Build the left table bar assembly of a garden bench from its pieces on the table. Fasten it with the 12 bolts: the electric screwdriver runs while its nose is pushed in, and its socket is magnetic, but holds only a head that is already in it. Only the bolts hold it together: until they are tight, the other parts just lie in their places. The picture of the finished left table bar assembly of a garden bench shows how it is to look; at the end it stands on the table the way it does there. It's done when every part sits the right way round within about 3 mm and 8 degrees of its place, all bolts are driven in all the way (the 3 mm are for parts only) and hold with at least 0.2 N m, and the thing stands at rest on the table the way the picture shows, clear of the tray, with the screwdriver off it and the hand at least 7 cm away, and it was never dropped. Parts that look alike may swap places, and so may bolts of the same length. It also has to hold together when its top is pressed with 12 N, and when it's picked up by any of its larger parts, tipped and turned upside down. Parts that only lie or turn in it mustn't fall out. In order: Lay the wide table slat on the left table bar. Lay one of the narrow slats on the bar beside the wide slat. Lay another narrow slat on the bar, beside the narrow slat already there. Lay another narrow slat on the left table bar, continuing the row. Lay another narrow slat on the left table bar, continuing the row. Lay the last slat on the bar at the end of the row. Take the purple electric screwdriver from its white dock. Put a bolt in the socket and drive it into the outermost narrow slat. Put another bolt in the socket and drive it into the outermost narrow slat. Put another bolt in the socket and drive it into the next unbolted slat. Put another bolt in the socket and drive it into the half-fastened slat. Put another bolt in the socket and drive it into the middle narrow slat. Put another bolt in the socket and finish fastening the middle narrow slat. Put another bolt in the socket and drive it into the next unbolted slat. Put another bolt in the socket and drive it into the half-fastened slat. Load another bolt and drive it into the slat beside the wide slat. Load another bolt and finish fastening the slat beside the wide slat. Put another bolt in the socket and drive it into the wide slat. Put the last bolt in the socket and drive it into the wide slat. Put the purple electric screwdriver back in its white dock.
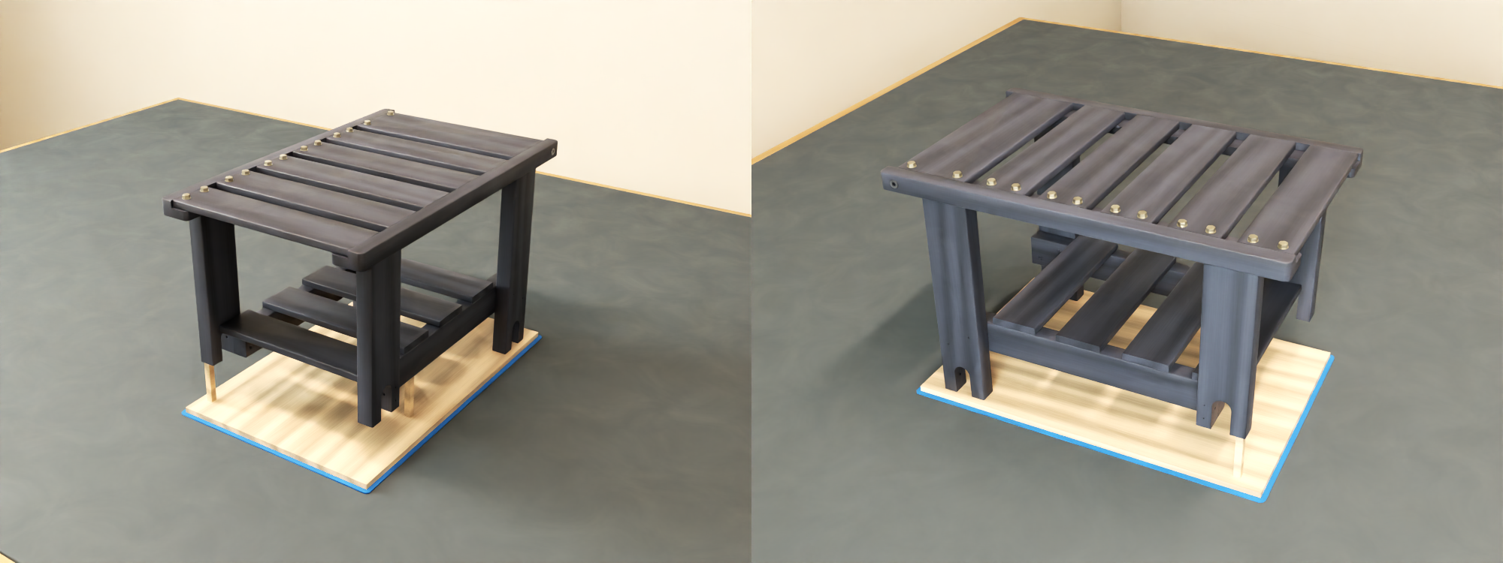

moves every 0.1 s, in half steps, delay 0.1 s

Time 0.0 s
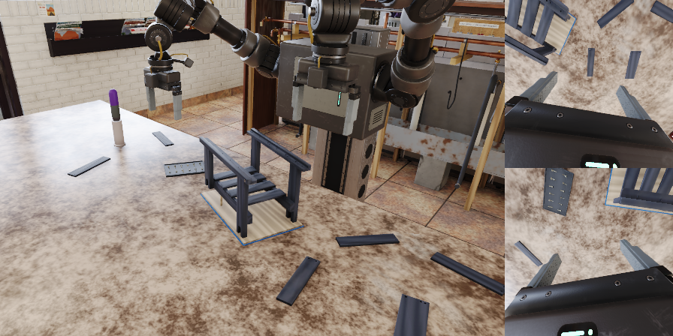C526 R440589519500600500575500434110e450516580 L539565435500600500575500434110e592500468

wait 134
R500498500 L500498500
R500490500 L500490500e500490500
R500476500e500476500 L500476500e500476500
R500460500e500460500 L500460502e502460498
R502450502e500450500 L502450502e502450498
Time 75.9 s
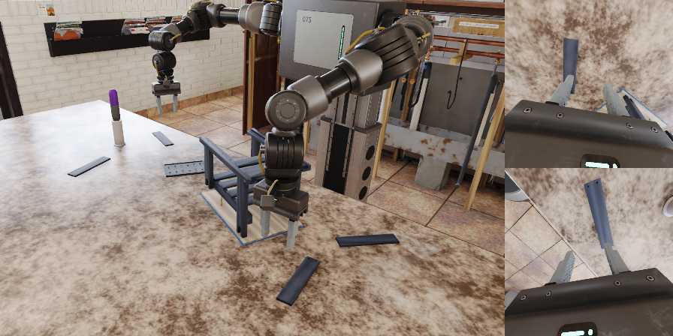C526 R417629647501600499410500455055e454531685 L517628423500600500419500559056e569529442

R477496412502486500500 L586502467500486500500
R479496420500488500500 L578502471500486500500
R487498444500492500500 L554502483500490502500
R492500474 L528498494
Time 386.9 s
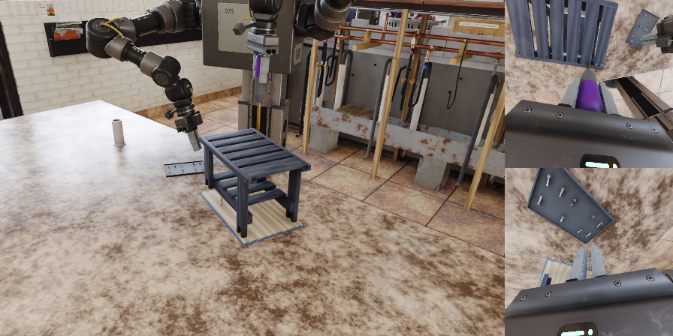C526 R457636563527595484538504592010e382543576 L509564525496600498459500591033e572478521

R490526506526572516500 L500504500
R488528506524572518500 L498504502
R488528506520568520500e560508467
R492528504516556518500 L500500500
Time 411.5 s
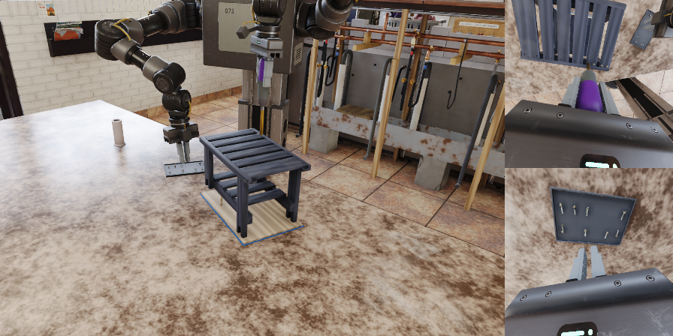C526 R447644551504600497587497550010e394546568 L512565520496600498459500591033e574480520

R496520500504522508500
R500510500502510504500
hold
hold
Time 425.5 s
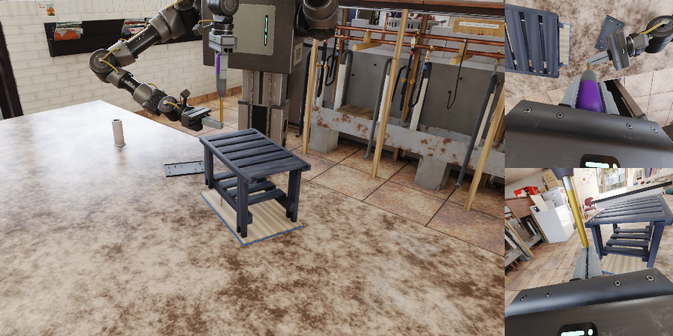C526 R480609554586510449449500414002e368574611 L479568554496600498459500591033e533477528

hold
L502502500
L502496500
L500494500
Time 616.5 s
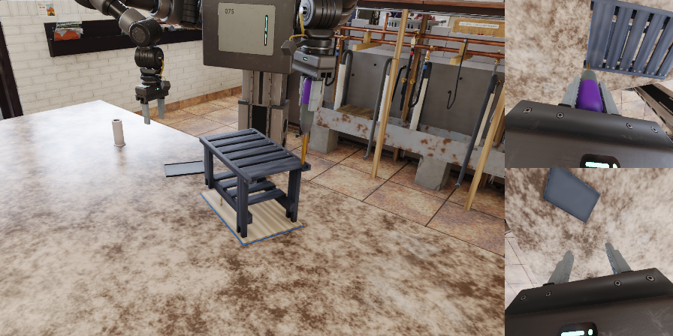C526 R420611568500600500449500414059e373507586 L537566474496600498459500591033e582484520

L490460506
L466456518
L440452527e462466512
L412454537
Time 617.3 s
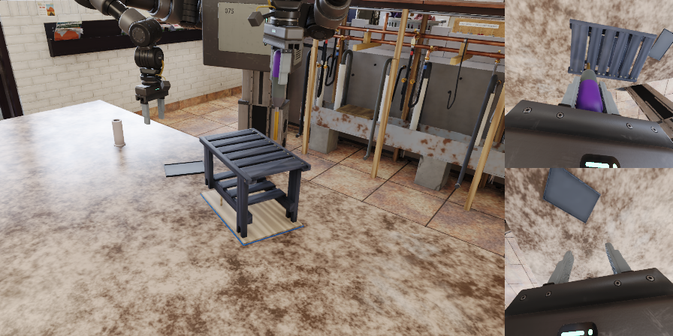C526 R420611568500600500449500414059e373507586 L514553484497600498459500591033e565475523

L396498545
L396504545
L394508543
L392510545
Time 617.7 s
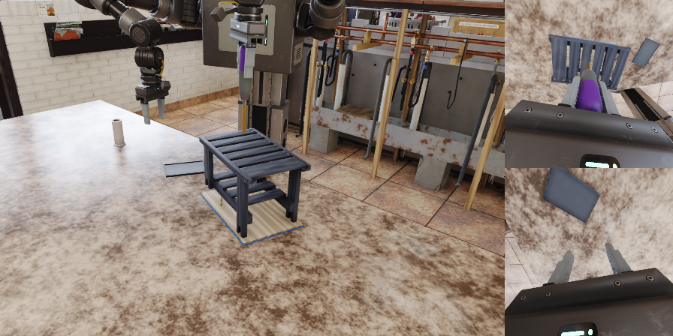C526 R420611568500600500449500414059e373507586 L493553493496600499459500591033e549475524

L394512545e414508517
L398512545
L404514543498500502500
L422512535
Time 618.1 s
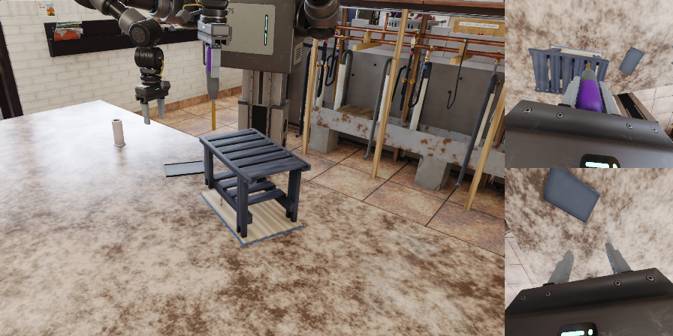C526 R420611568500600500449500414059e373507586 L472556502497600499459500591033e531478528

L446508521
L474504510
L492500504
hold
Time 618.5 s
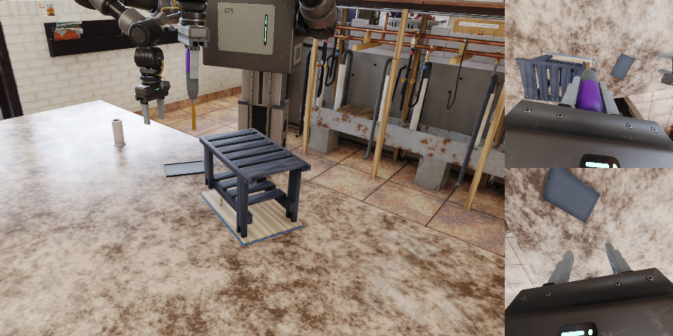C526 R420611568500600500449500414059e373507586 L462558507496600498459500591033e524480530

hold
hold
hold
R498500502 L498498502 B500500496
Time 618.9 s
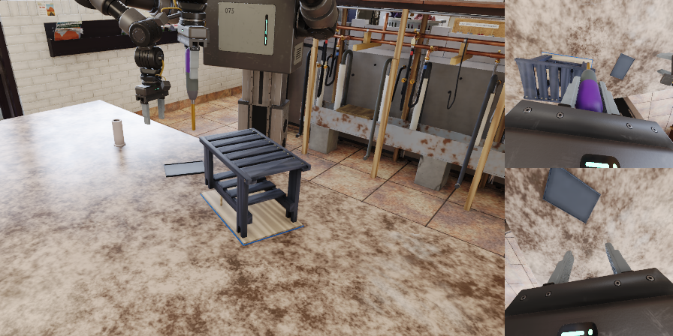C526 R420611568500600500449500414059e373507586 L463557507496600498459500591033e525479530

R494500508500502500500 L490498504500502500500 B500500488
R488500516500504500500 L476498510500504500500 B500500477
R480500526500508500500 L462498516500508500500 B500500467
R474500532500510500500 L454496522500510500500 B500500458
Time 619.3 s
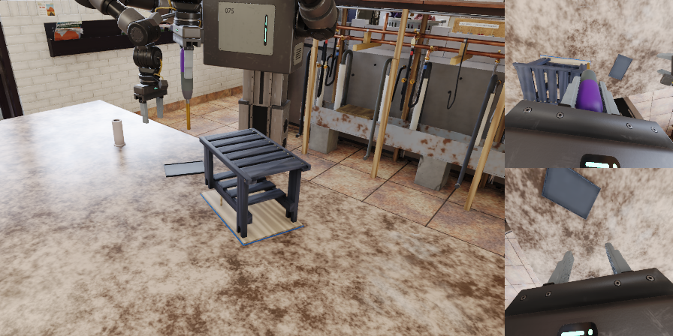C526 R416611574499600501444500417059e368507596 L454558510495600499465500594033e514480531

R476500534498510500500 L454496524500510500500 B500500449
R482498534498508500500 L460496524500508500500 B500500442
R486498532500508500500 L466498522498508500500 B500500435
R488498530500508500500 L472498522498508500500 B500500429
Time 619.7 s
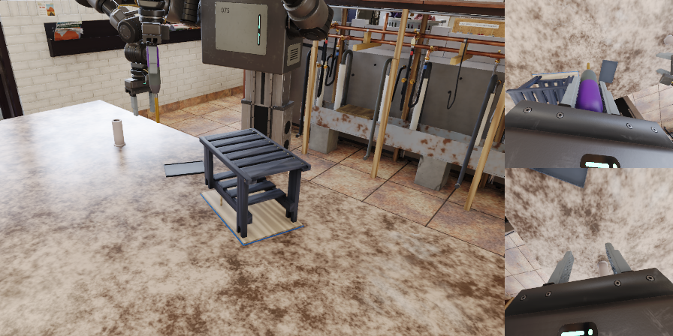C526 R403611595500600500427500431059e360508627 L427557525495600500486499599033e490481539

R490500526500508500500 L474496522500508500500 B500500423
R494500524500506500500 L478496522500506500500 B500500420
R496500520500504500500 L482496520500504500500 B500500417
R500498518500504500500 L488498516500504502500 B500500414
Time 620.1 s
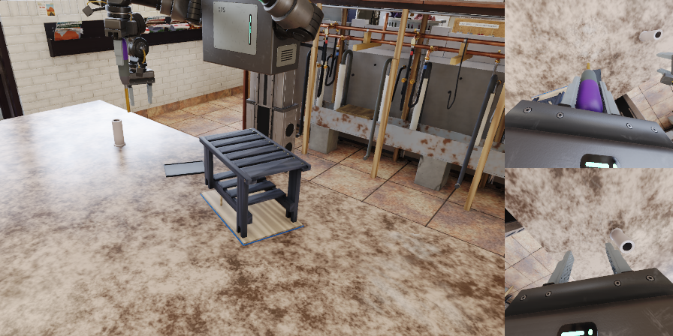C526 R394611625500600500412500453059e360508666 L399558551496600501513500599033e464483552

R502498514 L494496512 B500500414
L498496508 B499500414
L502496502 B499500417
R502500496 L504498494 B500500420
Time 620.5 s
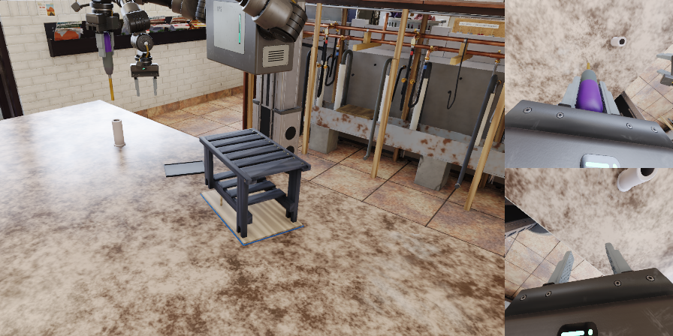C526 R395611656500600500403500478059e371509704 L379557583496600502538500593033e443483568

R500500492500498500500 L508498488500498500500 B500500424
R498500484 L508498482500496500500 B500500431
R496498480500496500500 L508498476500496500500 B500500435
R496498476500494500500 L510496472500494500500 B500500444
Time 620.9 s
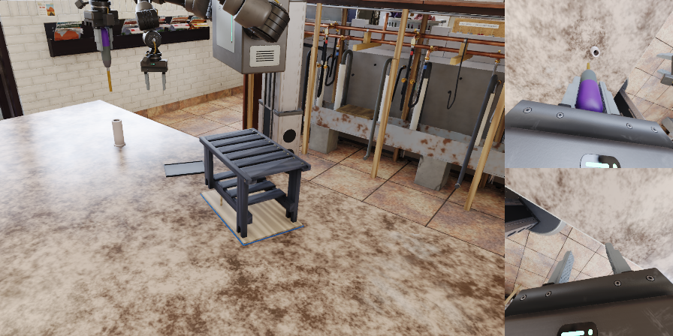C526 R399612676500600500400500496059e382509724 L371558607496600503554500584033e432483577

R494498474500492500500 L510496466500494500500 B500500451
R492500470500492500500 L510498462500492500500 B500500461
R488500466502492500500 L508498456500492500500 B500500470
R486500462502492500500 L508498452500490500500 B500500480
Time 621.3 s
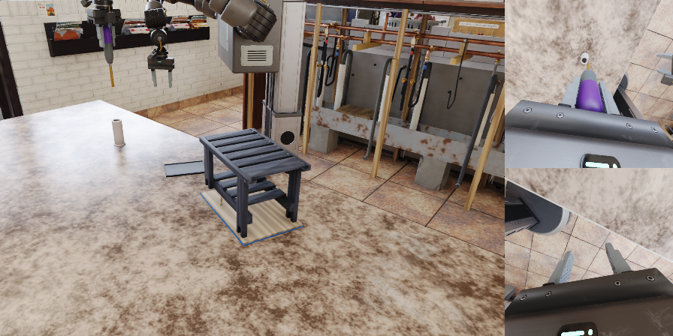C526 R404611688500600500400500506059e394508737 L369557622496600503562500578033e422481582

R486498462500490500500e488492460 L508496452502492500500 B500500490
R488498464500490500500 L508496452502490500500
R488498468500492500500 L510498456500492498500
R492498476500494500500 L508498468500494498500
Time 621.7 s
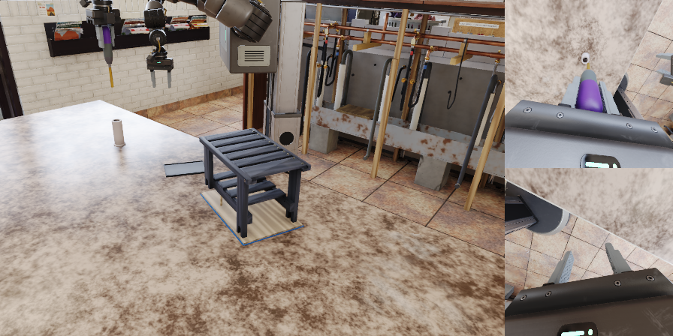C526 R402611683500600501400500502059e394507732 L369557616496600503559500580033e421480574

R496500488 L506498484500496500500
hold
R500500500
hold
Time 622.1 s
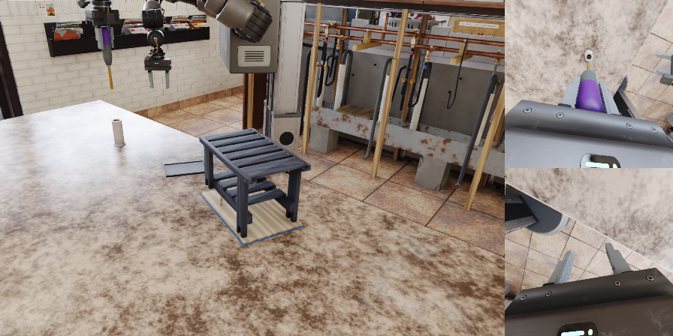C526 R401611681501600501400501500059e393507730 L370558613496600503557499582033e422480571

hold
hold
hold
hold
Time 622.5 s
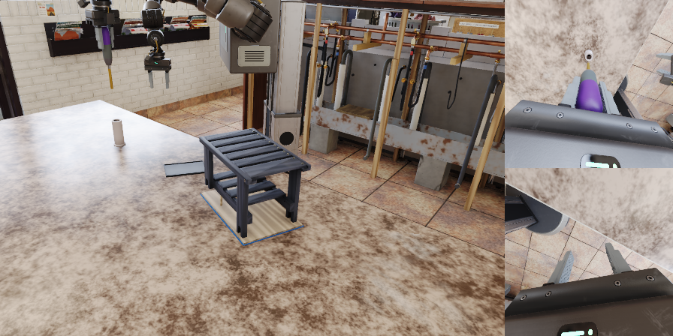C526 R401611681501600500400501500059e393507730 L370557613496600503557500582033e422480571

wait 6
L502504500
L502514500
L500536502
L498562508500502500500
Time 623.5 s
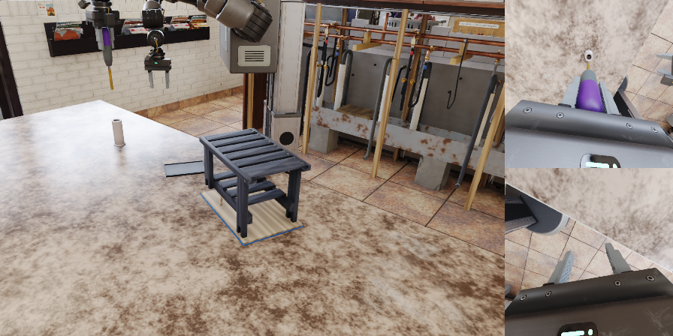C526 R401611681500600500400500500059e393507730 L370560613496600503557500582033e421482571

L498584510
L500590508
L500582504
L502558504500502500500
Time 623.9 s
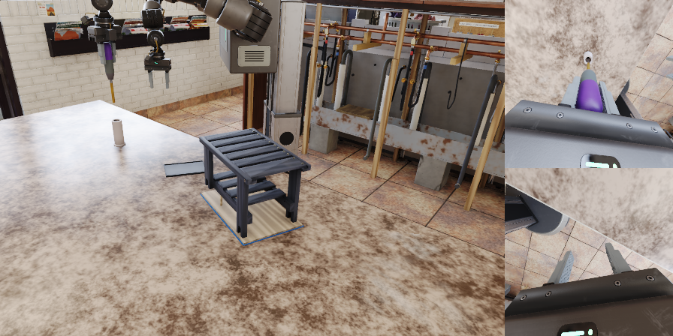C526 R401611681501600500400501500059e393507730 L370576615496600503558500581033e416492570

L502540502
L502530502
L502538502
L500556500
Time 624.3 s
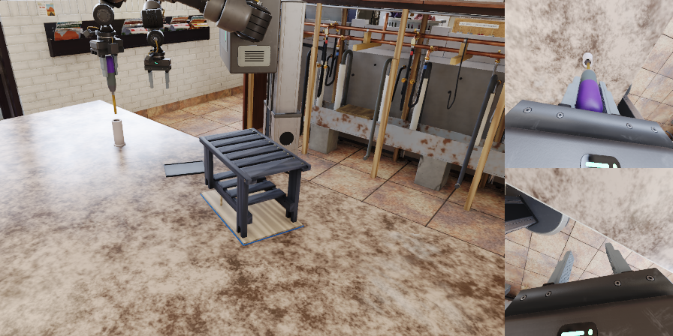C526 R401611681500600500400500500059e393507730 L370584615496600503559500581033e414496570

L500566500
L500560500
L502548500
L504540498
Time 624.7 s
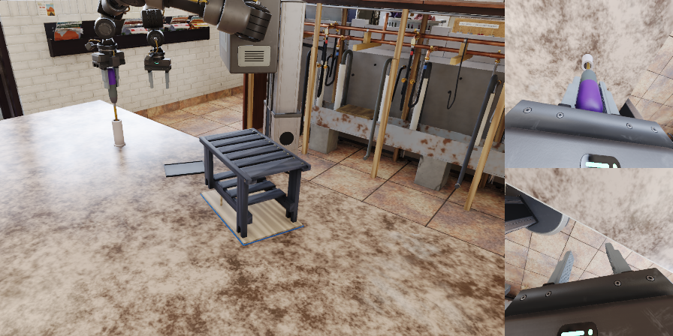C526 R401611681501600501400501500059e393507730 L369597615497600503559500581033e411506570

L504536500
L502536500
L500538500
L500538498
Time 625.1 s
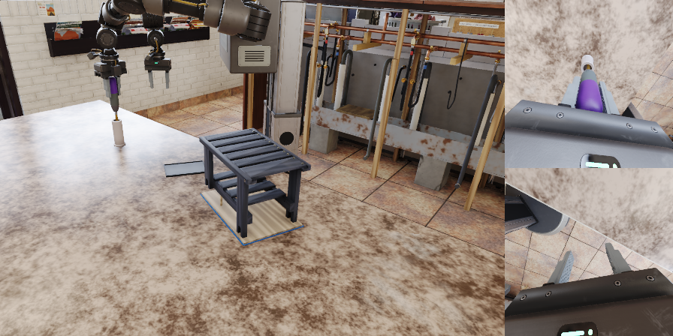C526 R401611681500600500400500500059e393507730 L370604615496600503559500581033e410510570

L500536500
L500532500
L500526500
L500518498
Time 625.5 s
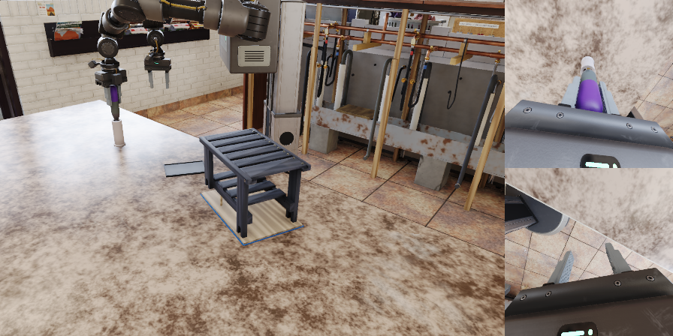C526 R401611681501600500400501500059e393507730 L370612615497600503559500581033e409515571

L500510498
L500504500
hold
hold
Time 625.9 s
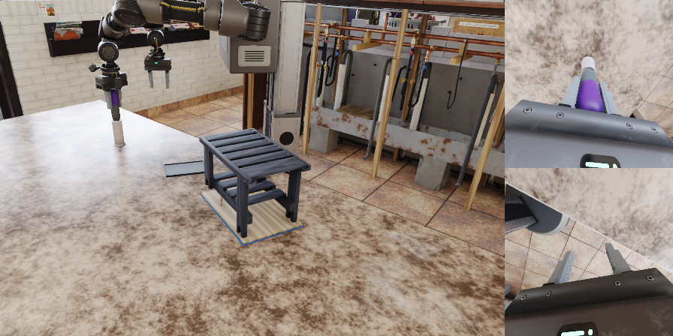C526 R401611681500600501400500500059e393507730 L370615615497600503559500581033e409518572

L498500502
hold
hold
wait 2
L498502502500500502537
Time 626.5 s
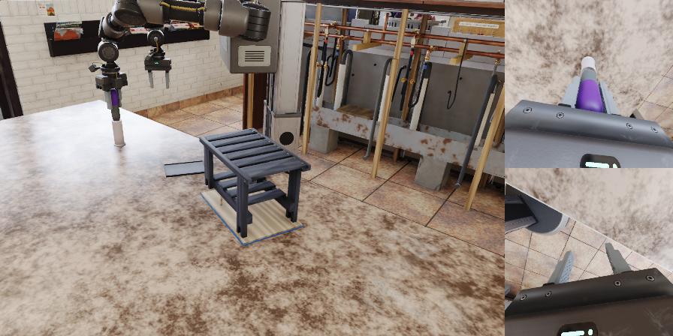C526 R401611681500600501400500500059e393507730 L370615615497600503559500581033e409518572

hold
hold
hold
hold
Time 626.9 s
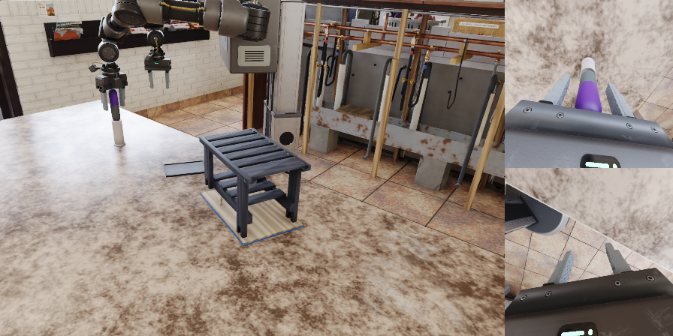C526 R401611681501600500400501500059e393507730 L369615615496600502559500581070e409518572

hold
L500496500
L500486500
L500470500
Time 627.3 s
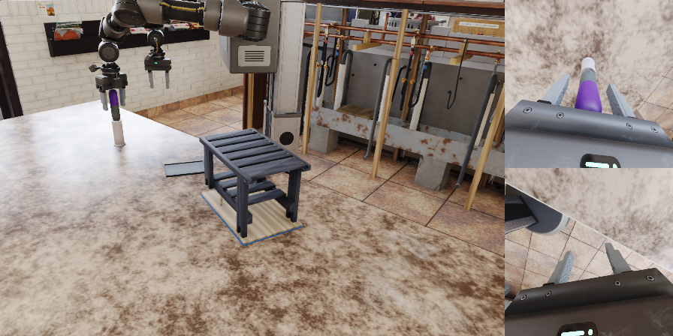C526 R401611681501600500400501500059e393507730 L369614615496600503559500581070e409517572

L500448500
L502432500
L502420500
L502426498
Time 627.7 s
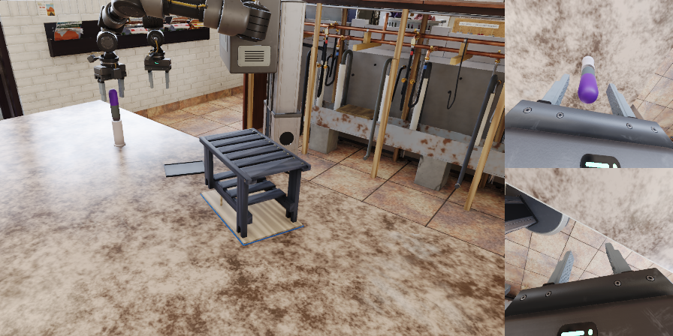C526 R401611681500600500400500500059e393507730 L369602615496600503559500581070e411509570

L502444500e510456500
L500466500
L500484500
hold
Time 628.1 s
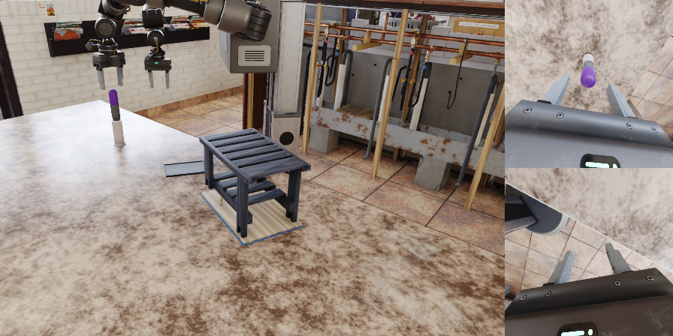C526 R401611681500600500400500500059e393507730 L370594615496600503559500581070e412502570

hold
hold
hold
hold
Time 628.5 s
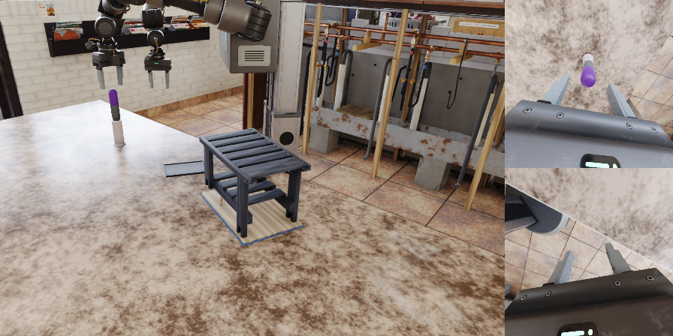C526 R401611681500600500400500500059e393507730 L370594615496600503559500581070e412502570

hold
hold
hold
hold
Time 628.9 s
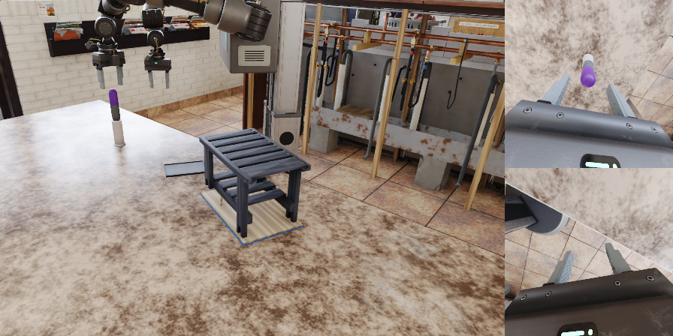C526 R401611681500600500400500500059e393507730 L370594615496600503559500581070e412502570

done
